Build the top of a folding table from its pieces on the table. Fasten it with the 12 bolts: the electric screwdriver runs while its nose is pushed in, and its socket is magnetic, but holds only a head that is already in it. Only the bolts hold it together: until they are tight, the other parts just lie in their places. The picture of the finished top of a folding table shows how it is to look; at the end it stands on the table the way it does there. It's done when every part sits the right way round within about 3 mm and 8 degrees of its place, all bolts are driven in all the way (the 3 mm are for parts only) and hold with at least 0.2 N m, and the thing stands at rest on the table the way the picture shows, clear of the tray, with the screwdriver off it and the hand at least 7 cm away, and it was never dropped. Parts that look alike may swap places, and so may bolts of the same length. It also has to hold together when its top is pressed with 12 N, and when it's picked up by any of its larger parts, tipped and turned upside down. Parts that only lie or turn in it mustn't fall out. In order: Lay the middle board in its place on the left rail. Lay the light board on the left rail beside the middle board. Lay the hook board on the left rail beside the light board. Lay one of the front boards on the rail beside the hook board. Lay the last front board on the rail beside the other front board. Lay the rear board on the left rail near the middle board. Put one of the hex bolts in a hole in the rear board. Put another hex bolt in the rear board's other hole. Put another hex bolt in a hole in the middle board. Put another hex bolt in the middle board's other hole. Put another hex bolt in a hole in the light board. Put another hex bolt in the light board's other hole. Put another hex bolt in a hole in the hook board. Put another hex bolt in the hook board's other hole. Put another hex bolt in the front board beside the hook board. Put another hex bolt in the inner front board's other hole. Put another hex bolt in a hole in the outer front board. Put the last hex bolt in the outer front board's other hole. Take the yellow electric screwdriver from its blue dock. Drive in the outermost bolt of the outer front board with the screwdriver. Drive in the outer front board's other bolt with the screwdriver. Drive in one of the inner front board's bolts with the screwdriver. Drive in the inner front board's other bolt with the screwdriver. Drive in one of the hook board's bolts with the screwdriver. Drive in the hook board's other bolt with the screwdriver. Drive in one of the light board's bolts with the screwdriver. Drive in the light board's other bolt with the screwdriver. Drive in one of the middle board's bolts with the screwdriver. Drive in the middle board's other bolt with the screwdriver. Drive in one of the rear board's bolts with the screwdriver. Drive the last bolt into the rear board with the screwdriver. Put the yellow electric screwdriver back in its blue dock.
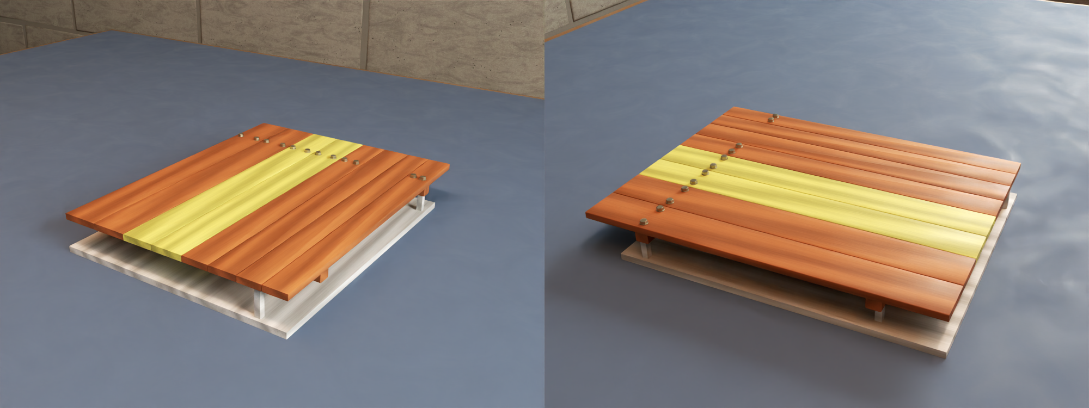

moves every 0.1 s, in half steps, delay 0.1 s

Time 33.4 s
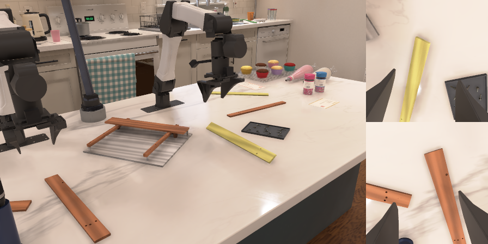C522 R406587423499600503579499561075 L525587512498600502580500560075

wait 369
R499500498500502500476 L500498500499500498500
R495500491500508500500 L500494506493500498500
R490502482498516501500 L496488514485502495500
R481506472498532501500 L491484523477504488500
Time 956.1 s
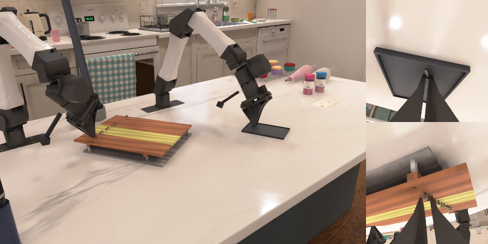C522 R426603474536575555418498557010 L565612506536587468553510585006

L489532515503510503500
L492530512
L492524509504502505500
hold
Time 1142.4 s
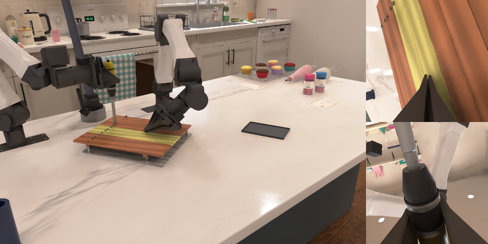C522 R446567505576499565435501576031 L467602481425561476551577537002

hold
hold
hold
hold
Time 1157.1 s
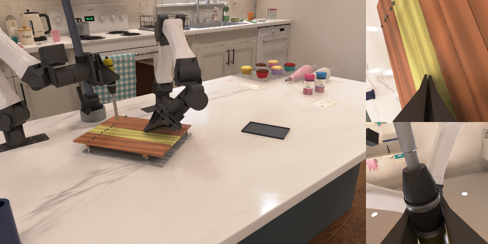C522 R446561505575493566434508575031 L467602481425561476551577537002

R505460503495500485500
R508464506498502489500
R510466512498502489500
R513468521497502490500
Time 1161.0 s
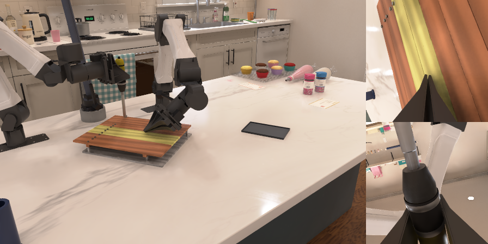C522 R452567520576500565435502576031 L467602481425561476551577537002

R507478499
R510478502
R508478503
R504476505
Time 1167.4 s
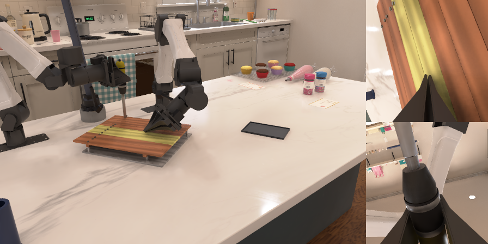C522 R452570520576500565435501576031 L467602481425561476551577537002

hold
hold
R476598502
hold
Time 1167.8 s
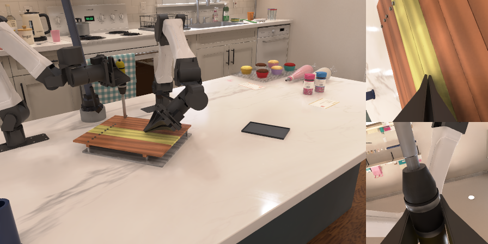C522 R452570520576500565435501576031 L467602481425561476551577537002

hold
hold
hold
R479594503
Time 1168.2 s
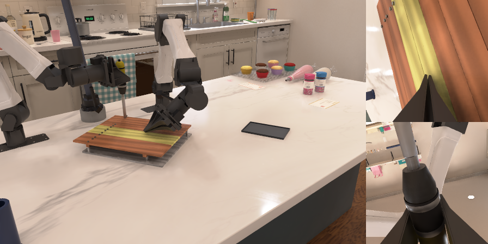C522 R452570520576500565435501576031 L467602481425561476551577537002

R481580503500500534500
R484560503499500527500
R489530502500500516500
R494502502500500506500
R500476503500500494500
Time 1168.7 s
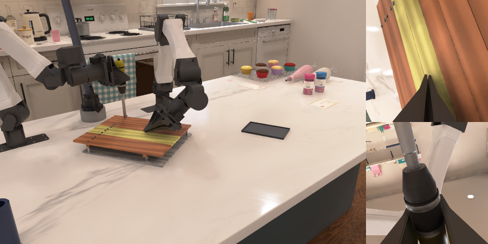C522 R452569520576499565435502576031 L467602481425561476551577537002

R503448503500500484500
R507430502500500476500
R508412501500500469500
R508398503500498463500
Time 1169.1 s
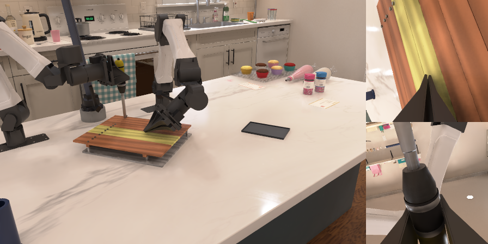C522 R452568520576498565435502576031 L467602481425561476551577537002

R510386502500500460500
R508398503500500463500
R503422500
R501448502499500480500
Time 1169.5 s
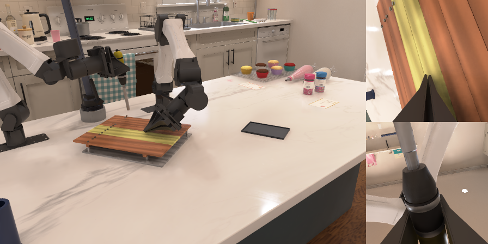C522 R453559520575491565436508576031 L467602481425561476551577537002

R503462503498500486500
R504470507499500493500
R506478510499500496500
R509484511500500497500
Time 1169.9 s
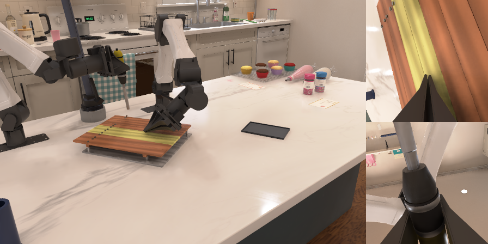C522 R452560521575494565435507576031 L467602481425561476551577537002

R512484508500500494500
R512474505
hold
hold
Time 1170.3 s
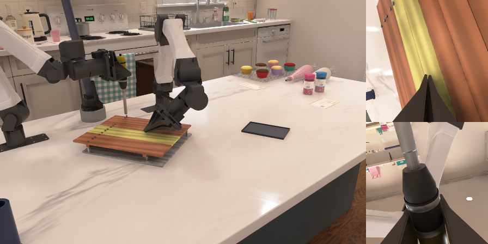C522 R453566523575500566434502575031 L467602481425561476551577537002

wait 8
R508456501501500483500
R508462501
R505468503500500484500
R505472503
R504474502
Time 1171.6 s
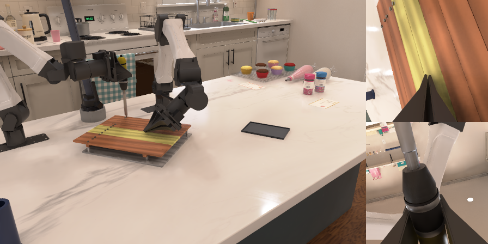C522 R453567523575501566434502575031 L467602481425561476551577537002

R504476502501500486500
R503478500501500489500
R506478498
R507478499501500492500
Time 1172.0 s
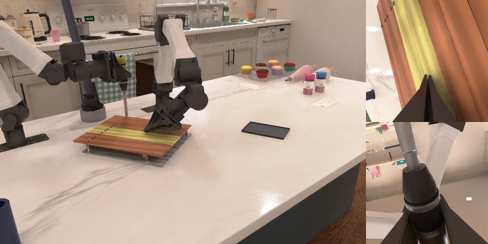C522 R453567522575500566434503575031 L467602481425561476551577537002

R507478502
R505478506
R501476504
R497476503
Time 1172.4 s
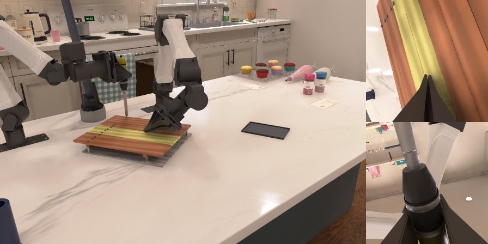C522 R453567523575500566434503575031 L467602481425561476551577537002

R496476498
R498476494
R505478496
R509480498
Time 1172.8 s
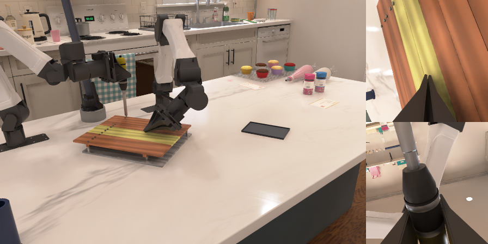C522 R453567522575500566434503575031 L467602481425561476551577537002

R510478502
R507478505
R503476503
R500476503
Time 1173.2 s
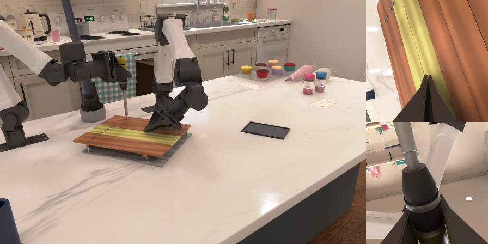C522 R453567523575500566434503575031 L467602481425561476551577537002

R499476498
R499476496
hold
hold
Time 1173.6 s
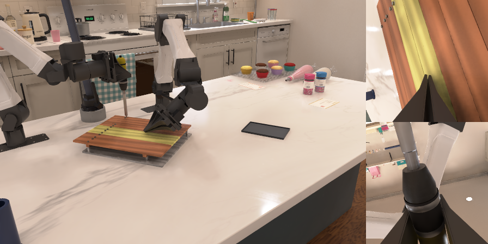C522 R453567522575500566434503575031 L467602481425561476551577537002

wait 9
R504476502
R507478505
hold
R503478503
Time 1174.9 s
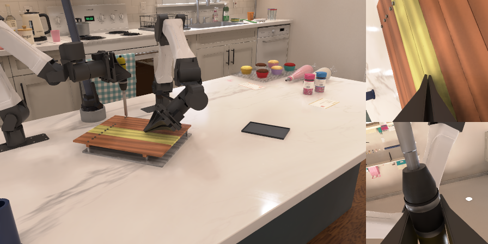C522 R453567523575500566434503575031 L467602481425561476551577537002

R500478500
R500478497
R503478495
R507480496
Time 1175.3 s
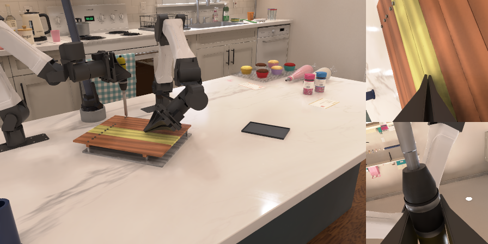C522 R453567522575500566434503575031 L467602481425561476551577537002

R510480499
R511480504
R508478503
R503476503
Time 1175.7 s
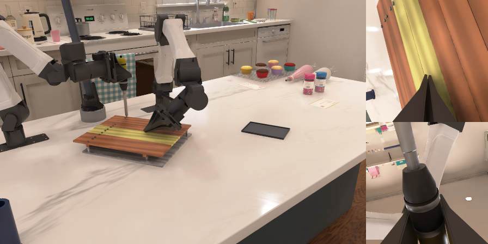C522 R453567523575500566434502575031 L467602481425561476551577537002

R501474502
R502472496
R502472496
hold
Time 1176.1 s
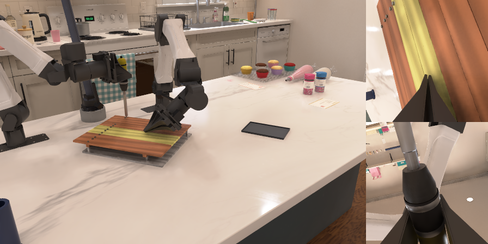C522 R453567523575500566434502575031 L467602481425561476551577537002

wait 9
R502476499
R503484500500500494500
R501498502500500497500
R500514500501500504500
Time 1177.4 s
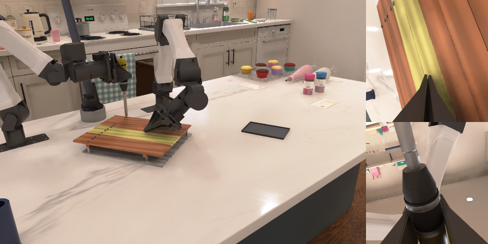C522 R453568523575500566434502575031 L467602481425561476551577537002

R497534500499500511500
R490556501499500520500
R486572499499502527500
R483584499499502533500
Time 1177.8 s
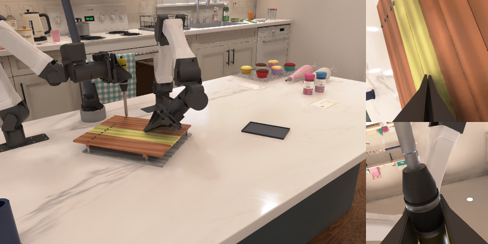C522 R453568523575501566434502575031 L467602481425561476551577537002

R479592500499500535500
R476594500
R476594502499500535500
hold
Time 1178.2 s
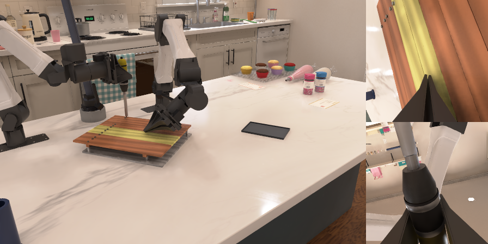C522 R453569523576501565435502576031 L467602481425561476551577537002

R477594501
hold
R477594501
hold
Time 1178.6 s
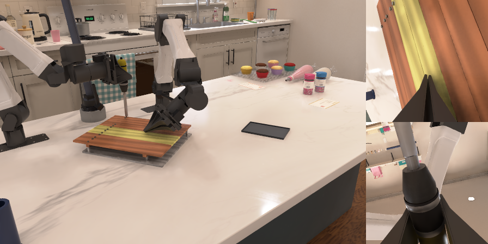C522 R453569523576501565435502576031 L467602481425561476551577537002

hold
R479594503
hold
hold
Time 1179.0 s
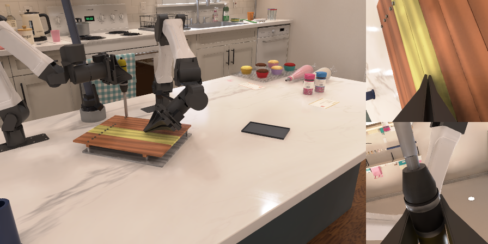C522 R453569523576501565435502576031 L467602481425561476551577537002

R477594501
hold
hold
R479596503
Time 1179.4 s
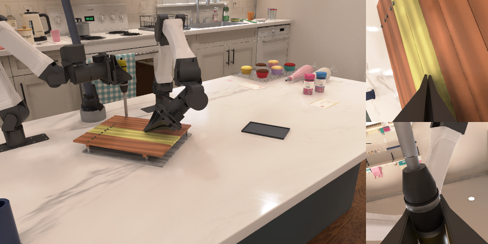C522 R453569523576501565435502576031 L467602481425561476551577537002

hold
hold
hold
hold
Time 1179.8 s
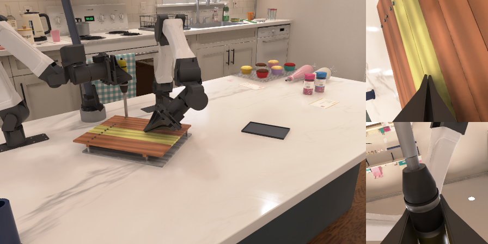C522 R453570523576501565435502576031 L467602481425561476551577537002

R477596501
hold
hold
hold
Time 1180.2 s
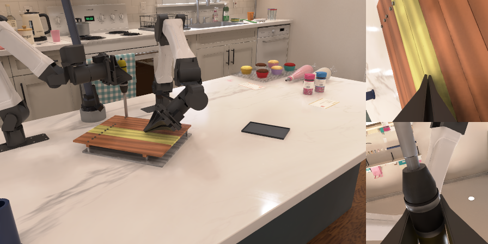C522 R453570523576501565435502576031 L467602481425561476551577537002

hold
hold
R477598501
hold
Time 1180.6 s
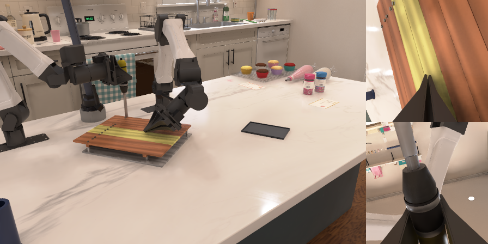C522 R453570523576501565435502576031 L467602481425561476551577537002

hold
hold
R477598501
hold
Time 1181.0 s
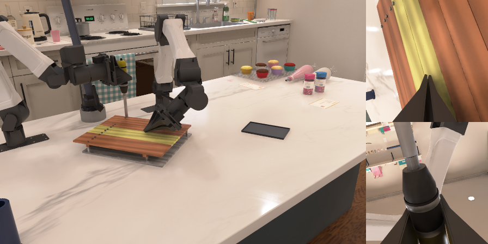C522 R453570523576501565435502576031 L467602481425561476551577537002

R479596503
hold
hold
hold
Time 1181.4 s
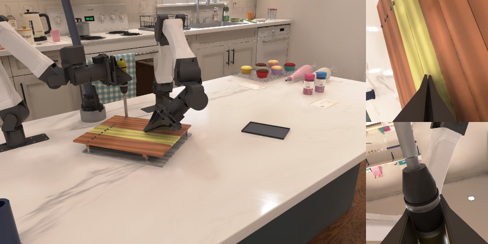C522 R453570523576501565435502576031 L467602481425561476551577537002

hold
hold
hold
hold
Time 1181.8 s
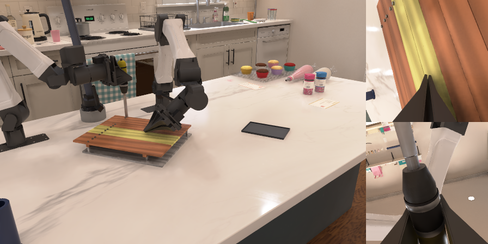C522 R453570523576501565435502576031 L467602481425561476551577537002

hold
hold
hold
hold
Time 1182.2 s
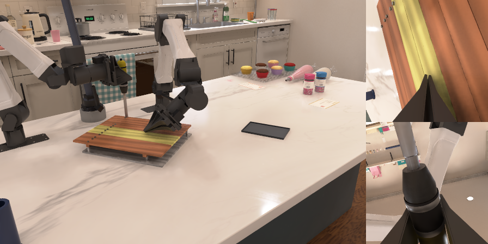C522 R453570523575501566434502575031 L467602481425561476551577537002

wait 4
R482586500499500535500
R486572502499500530500
R490550503498500523500
R495524504499500511500
R501496504500500503500
R507466505499500490500
